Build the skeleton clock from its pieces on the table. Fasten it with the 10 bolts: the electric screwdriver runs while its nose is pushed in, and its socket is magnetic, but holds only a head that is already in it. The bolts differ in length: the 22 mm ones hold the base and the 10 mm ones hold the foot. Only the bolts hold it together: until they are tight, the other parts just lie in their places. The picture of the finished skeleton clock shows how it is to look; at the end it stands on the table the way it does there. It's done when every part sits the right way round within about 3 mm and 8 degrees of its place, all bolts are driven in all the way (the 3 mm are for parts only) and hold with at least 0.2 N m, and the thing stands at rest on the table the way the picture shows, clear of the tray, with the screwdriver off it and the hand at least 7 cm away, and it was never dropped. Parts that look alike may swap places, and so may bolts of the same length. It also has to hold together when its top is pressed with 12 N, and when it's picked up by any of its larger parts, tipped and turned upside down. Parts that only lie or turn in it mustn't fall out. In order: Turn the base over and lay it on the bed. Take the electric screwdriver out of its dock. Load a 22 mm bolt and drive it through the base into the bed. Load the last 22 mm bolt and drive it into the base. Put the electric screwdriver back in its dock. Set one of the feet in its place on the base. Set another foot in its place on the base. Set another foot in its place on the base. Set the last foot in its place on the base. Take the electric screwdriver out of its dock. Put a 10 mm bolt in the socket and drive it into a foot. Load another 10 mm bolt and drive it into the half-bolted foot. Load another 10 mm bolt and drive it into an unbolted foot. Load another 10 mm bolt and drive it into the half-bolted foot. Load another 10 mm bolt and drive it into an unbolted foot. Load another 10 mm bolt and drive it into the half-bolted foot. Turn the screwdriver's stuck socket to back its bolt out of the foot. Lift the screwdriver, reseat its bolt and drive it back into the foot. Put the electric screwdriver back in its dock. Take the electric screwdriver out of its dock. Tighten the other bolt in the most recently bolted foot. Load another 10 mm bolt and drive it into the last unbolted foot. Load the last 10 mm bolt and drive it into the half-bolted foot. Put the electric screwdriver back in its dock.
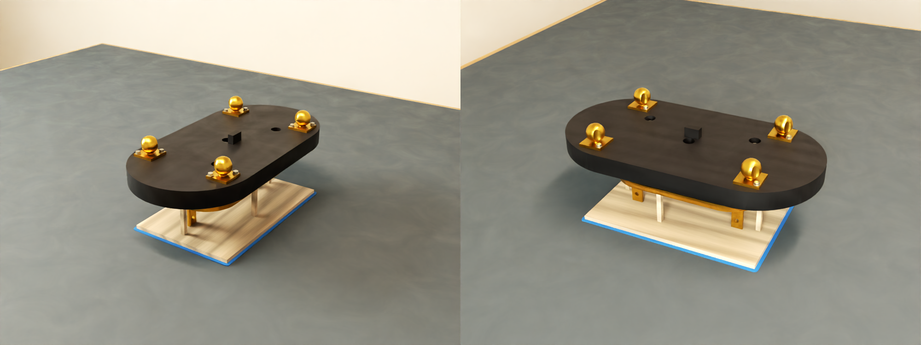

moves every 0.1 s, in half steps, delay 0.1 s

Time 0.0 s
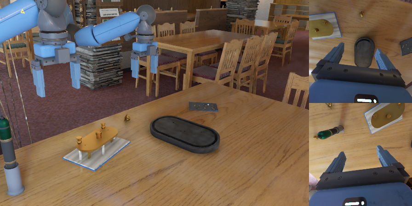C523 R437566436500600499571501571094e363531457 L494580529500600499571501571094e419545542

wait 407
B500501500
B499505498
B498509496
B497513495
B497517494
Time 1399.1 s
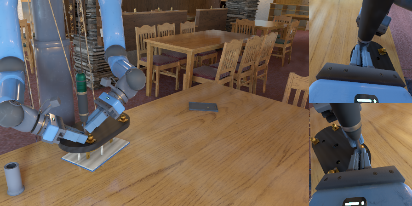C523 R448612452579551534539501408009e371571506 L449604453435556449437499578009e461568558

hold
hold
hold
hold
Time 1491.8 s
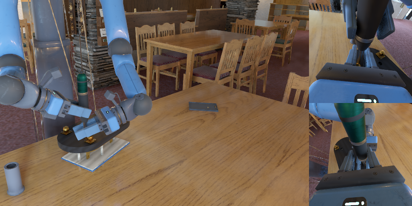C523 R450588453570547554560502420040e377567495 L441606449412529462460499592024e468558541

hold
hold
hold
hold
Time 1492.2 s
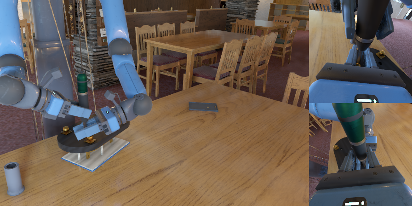C523 R450588453570547554560502420040e377567494 L441606449412529462460499592024e468558541

hold
hold
hold
hold
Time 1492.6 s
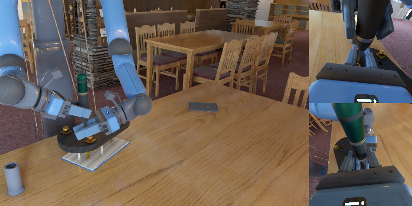C523 R450588453570547554560502420040e377567494 L441606449412529462460499592024e468558541

hold
hold
hold
hold
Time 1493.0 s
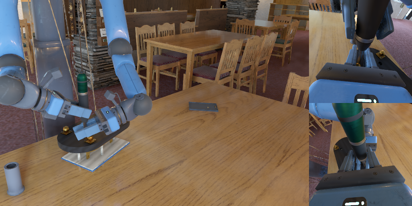C523 R450588453570547554560502420040e377567494 L441606449412529462460499592024e468558540

hold
hold
hold
hold
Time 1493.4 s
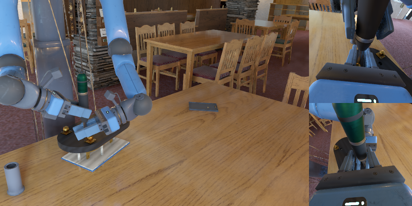C523 R450588453570547554560502420040e377567494 L441606449412529462460499592024e468558540

hold
hold
hold
hold
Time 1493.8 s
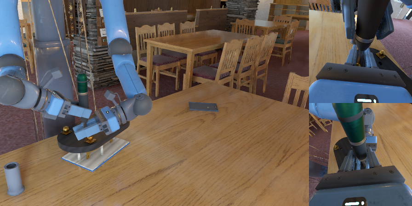C523 R450588453570547554560502420040e377567494 L441606449412529462460499592024e468558541

hold
hold
hold
hold
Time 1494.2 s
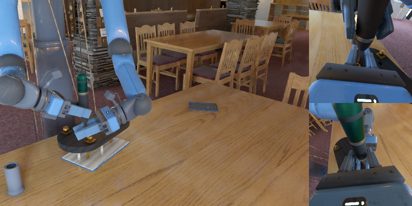C523 R450588453570547554560502420040e377567494 L441606449412529462460499592024e468558541

hold
hold
hold
hold
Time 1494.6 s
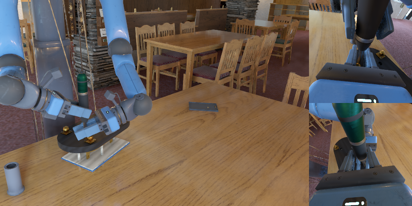C523 R450588453570547554560502420040e377567494 L441606449412529462460499592024e468558540

hold
hold
hold
hold
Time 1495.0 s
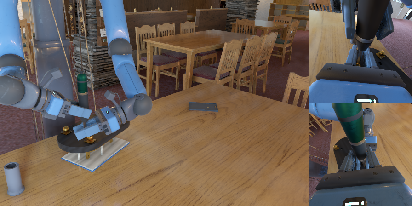C523 R450588453570547554560502420040e377567494 L441606449412529462460499592024e468558540

hold
hold
hold
hold
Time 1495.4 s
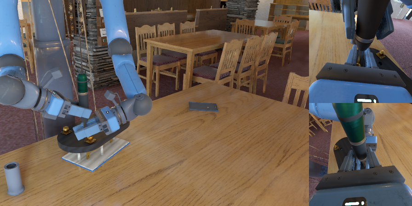C523 R450588453570547554560502420040e377567494 L441606449412529462460499592024e468558540

hold
hold
hold
hold
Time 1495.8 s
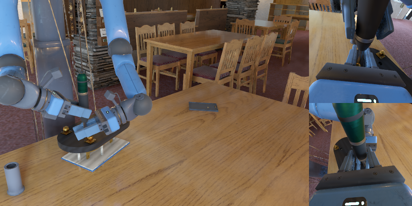C523 R450588453570547554560502420040e377567494 L441606449412529462460499592024e468558540

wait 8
R500500500500504500500
R502498500500508500500
R502498500502510500500
R502496500502512500500
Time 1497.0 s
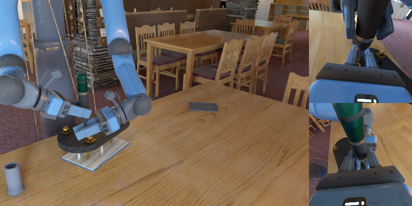C523 R450588453571547552558503418040e376567496 L441606449412529462460499592024e468558540

R502498500500512500500
R502498498500512500500
R502498498502512500500
R502500500502512500500
